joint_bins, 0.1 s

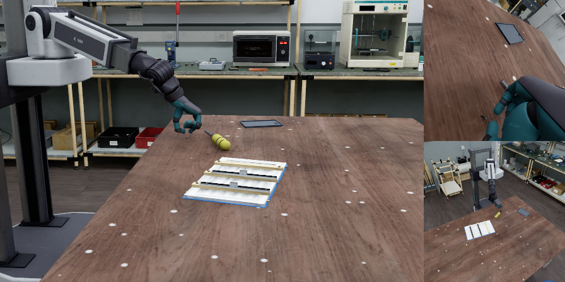R joints 29 73 60 29 -57 -76, 577 -212 777, -4 -16 -99, 84 53 -12, 0, tips 17 34 104, 19 62 105, 6 36 87, -8 32 78, -18 32 70. Torso joints 645. Base. Camera 788 -1726 1165, -8 96 -26, 100 8 0

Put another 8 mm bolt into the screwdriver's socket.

128 126 129 129 129 124 1 128 128 128 128 128 128 128 128 128 128 128 128 128 128 128 128 128 128 128
